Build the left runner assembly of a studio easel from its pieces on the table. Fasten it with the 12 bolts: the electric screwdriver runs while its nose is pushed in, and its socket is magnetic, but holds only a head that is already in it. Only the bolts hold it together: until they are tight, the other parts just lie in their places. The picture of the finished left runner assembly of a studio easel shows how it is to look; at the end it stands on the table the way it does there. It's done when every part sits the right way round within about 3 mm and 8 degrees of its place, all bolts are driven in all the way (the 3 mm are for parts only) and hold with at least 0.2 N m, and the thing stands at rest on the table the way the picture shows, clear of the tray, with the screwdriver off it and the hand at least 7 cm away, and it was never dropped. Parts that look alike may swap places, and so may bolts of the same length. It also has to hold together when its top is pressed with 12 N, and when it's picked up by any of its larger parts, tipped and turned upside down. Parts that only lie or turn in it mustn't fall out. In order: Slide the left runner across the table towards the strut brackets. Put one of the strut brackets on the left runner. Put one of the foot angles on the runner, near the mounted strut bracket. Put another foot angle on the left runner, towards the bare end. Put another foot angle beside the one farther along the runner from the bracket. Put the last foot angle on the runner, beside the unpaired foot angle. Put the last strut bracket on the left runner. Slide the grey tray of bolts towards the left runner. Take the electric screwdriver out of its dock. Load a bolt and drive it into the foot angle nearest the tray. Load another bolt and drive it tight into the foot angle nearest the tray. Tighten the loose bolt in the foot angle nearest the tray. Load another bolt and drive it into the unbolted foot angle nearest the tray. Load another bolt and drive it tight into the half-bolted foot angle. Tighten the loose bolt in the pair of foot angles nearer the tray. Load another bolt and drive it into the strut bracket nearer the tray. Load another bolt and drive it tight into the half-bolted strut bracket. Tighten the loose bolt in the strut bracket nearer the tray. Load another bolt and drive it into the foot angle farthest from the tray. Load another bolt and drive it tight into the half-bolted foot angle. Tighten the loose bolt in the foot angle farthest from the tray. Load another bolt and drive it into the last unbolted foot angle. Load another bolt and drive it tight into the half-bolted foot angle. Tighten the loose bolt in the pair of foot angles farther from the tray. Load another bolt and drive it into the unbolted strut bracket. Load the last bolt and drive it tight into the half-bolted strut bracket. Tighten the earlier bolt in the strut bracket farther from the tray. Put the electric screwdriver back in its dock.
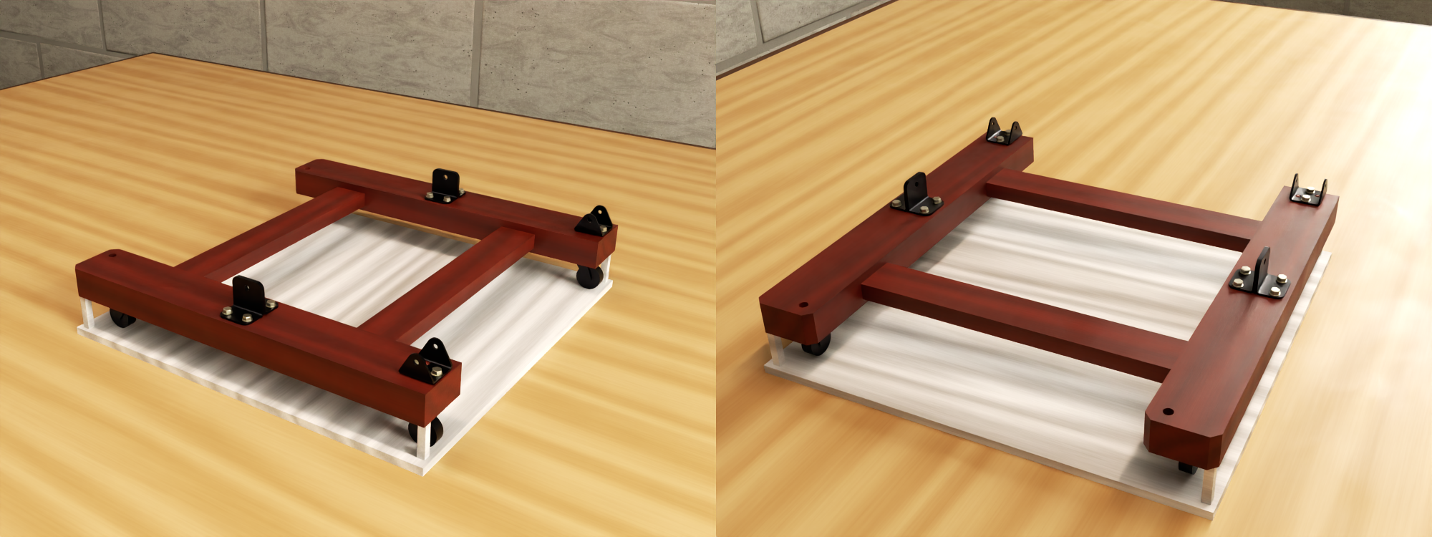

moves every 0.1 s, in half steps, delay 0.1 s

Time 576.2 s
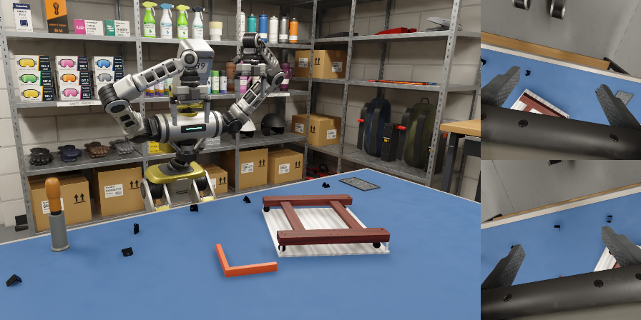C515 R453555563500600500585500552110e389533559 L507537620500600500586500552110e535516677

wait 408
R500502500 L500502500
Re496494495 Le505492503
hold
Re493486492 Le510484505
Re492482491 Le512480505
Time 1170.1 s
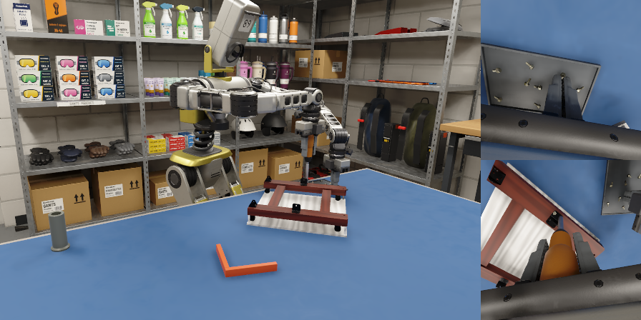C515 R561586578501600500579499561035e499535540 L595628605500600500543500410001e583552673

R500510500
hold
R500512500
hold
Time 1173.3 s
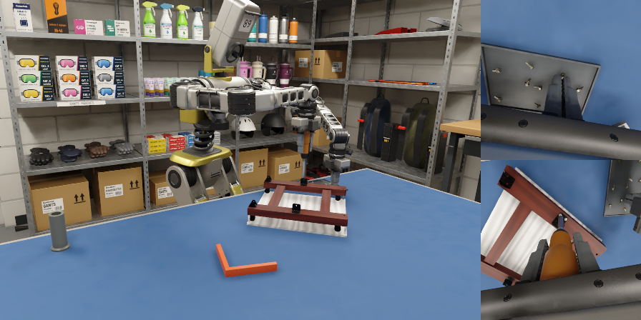C515 R557583579501600500579499561035e497533538 L595628605500600500543500410001e583552673

R498508501
R500506500
R500504500
R500502500
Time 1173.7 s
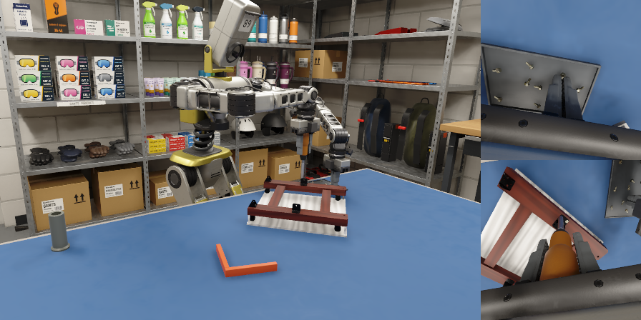C515 R556585579501600500579499561035e497534537 L595628605500600500543500410001e583552673

R500504500
R500506500
R500508500
R500510500
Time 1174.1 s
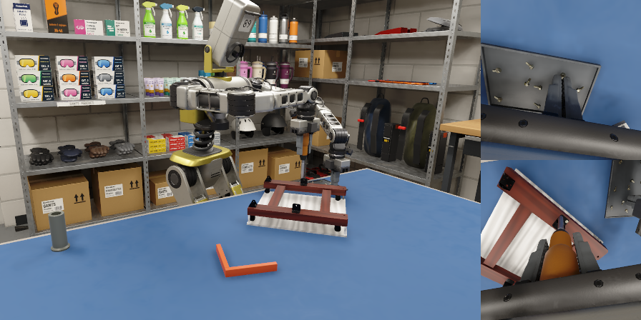C515 R556585579501600500579499561035e497534537 L595628605500600500543500410001e583552673

R500510500
R500510500
R502510499
R500508497
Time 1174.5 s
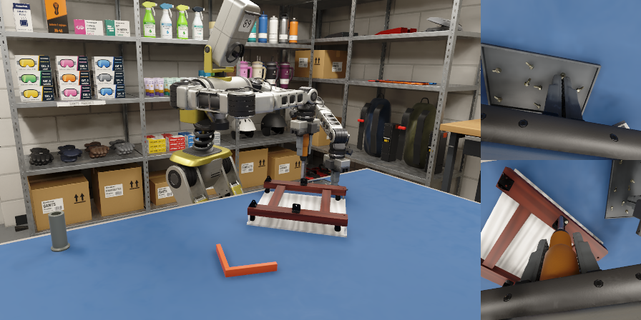C515 R556586579501600500579499561035e497534537 L595628605500600500543500410001e583552673

R499508498
hold
hold
R500510500
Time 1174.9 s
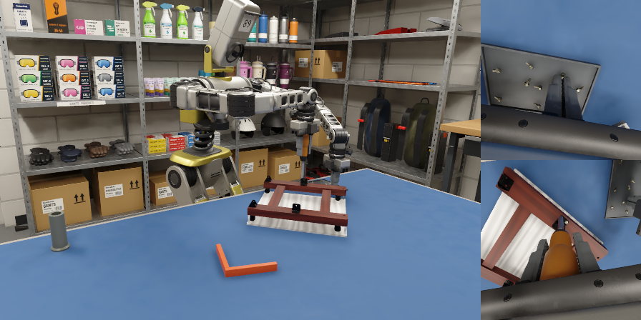C515 R556586579501600501579499561035e497535537 L595628605500600500543500410001e583552673

hold
hold
hold
hold
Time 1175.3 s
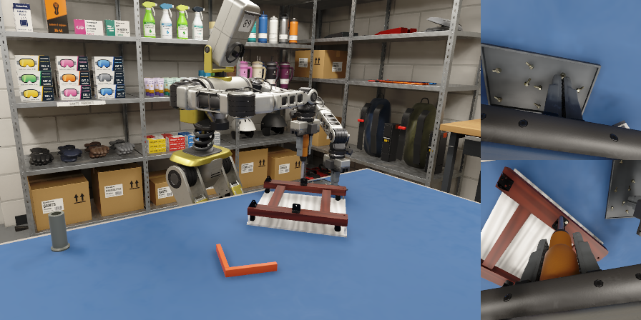C515 R556586579501600500579499561035e497535537 L595628605500600500543500410001e583552673

R500510500
hold
hold
R499510498
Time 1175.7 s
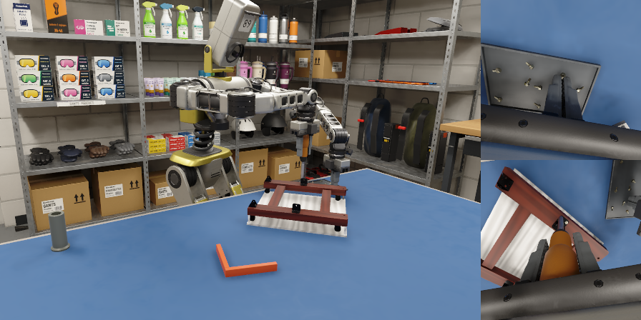C515 R556586579501600500579499561035e497535537 L595628605500600500543500410001e583552673

hold
hold
hold
R500510500
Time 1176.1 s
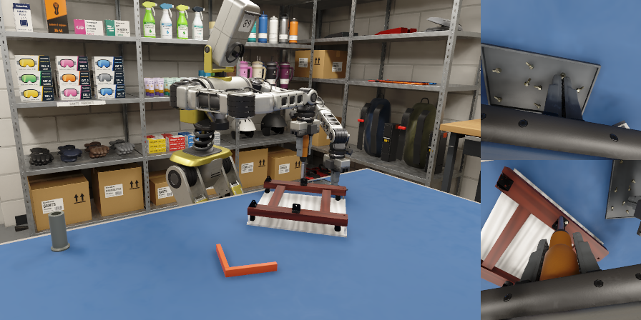C515 R556587579501600500579499561035e497535537 L595628605500600500543500410001e583552673

hold
hold
hold
hold
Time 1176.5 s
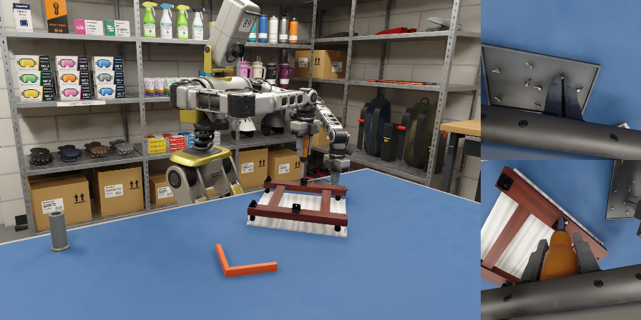C515 R556587579501600500579499562035e497535537 L595628605500600500543500410001e583552673

hold
hold
hold
hold
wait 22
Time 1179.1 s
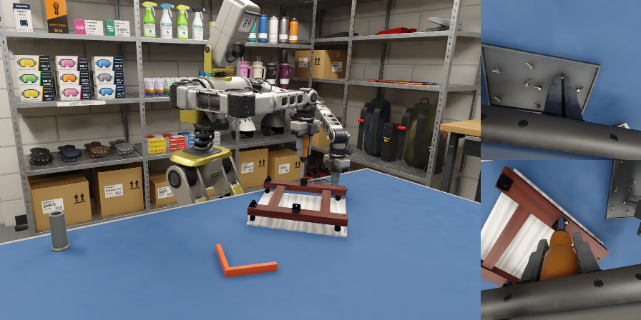C515 R556587579501600500579499561035e497535537 L595628605500600500543500410001e583552673

hold
hold
hold
hold
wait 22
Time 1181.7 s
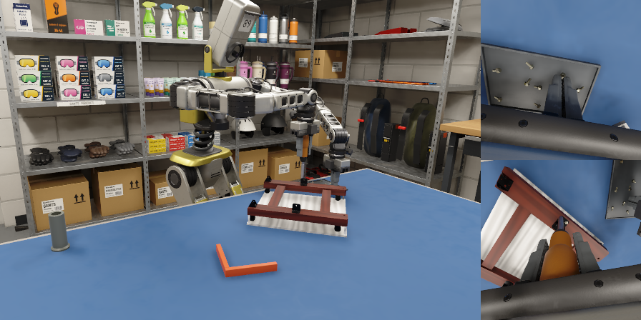C515 R556587579501600500579499561035e497535537 L595628605500600500543500410001e583552673

L502494499
L502484499500498500500
L498472501500490500500
L497466503500478500500
L494468502500460500500
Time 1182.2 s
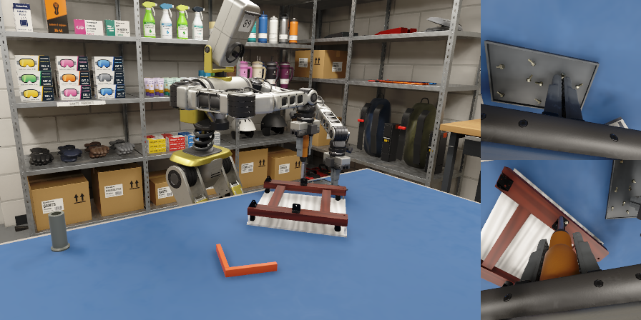C515 R556587579501600500579499561035e497535537 L595624605500600500545500411001e583551674

L490474504501444502500
L488480505500432500500
L488486505500424500500e502494511
L488490505500420500500
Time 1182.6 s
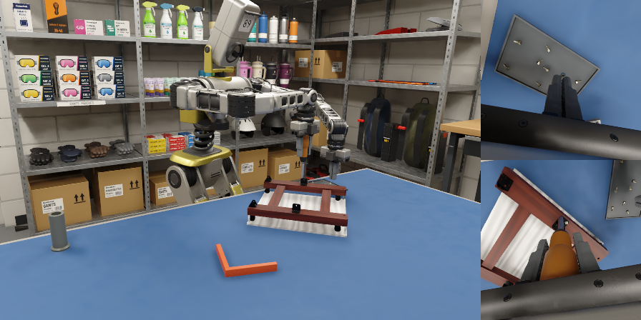C515 R556587579501600500579499561035e497535537 L593618606500600500577500436001e583549676

L487488503500420500500
L484486506504420502500
L485488508508420503500
L485488508515422505500e502494485
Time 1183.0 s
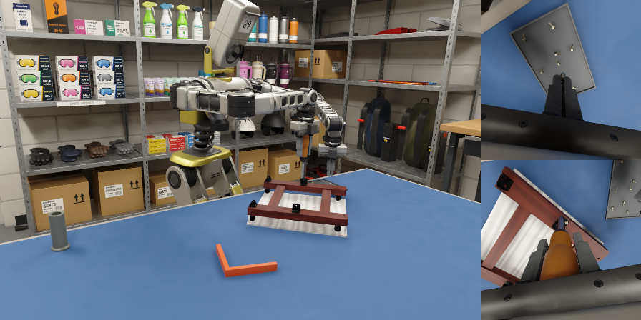C515 R556587579501600500579499561035e497535537 L590615608500600501600500492001e584549678

L485488510522422507500
L484486512529424515500
L479484510533428522500
L477486510535430528500
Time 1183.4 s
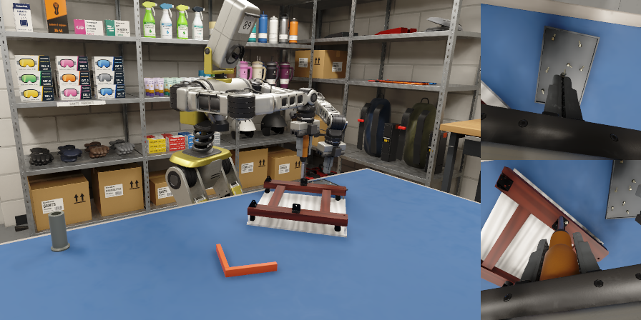C515 R556587579501600500579499561035e497536537 L586612610489598514587502549001e584548673

L475486508532432533500
L476484505526434539500
L476484503523436541500e495514494
L476484500518436545500
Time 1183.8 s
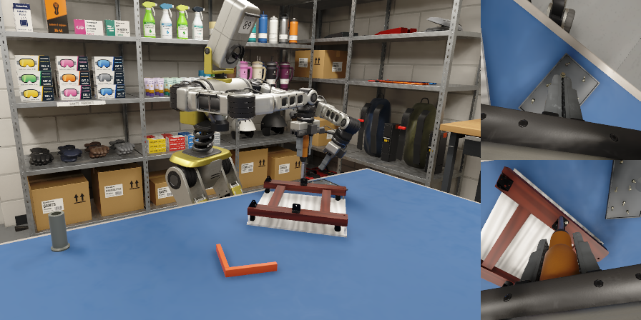C515 R556587579501600500579499561035e497536537 L581609612455586523549503587001e583551667

L478482496511434546500
R500508500 L481480493504434547500
R499502498 L482480492497434548500
R497492500 L485480489491434548500
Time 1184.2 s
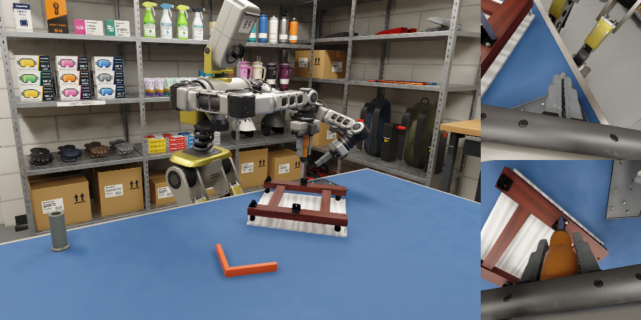C515 R556587579501600500579499561035e497535537 L576604611422563499500502600001e582557672

R497482500 L487480488487436546500e483526584
R498468501 L480484483486444539500
R498452504 L469490474487454530500
R497450518 L456502462490468519500
